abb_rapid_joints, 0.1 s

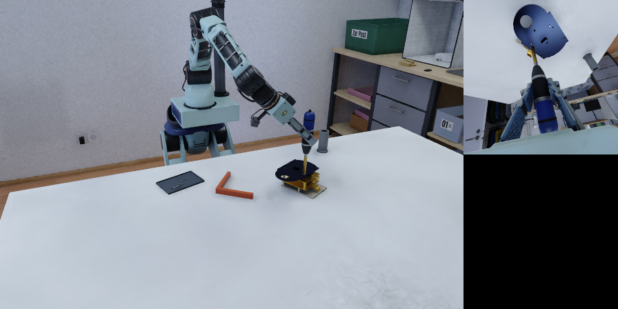R joints 11 45 16 73 38 65 -102, 646 180 206, 4 71 -71, -100 8 1, 34. Torso joints 286. Base. Camera 1581 -430 663, -85 32 -43, 35 93 -1
MoveAbsJ [10.8,45.4,15.7,72.6,37.5,65.3,-102.3], vmax, fine, tool0;
g_MoveTo 34.3;
Set_torso [286.2];
Set_base [0.0,0.0,0.0];

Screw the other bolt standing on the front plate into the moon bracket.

MoveAbsJ [10.9,45.9,15.7,72.8,37.6,64.9,-102.7], vmax, fine, tool0;
g_MoveTo 20.5;
Set_base [0.0,0.1,0.0];
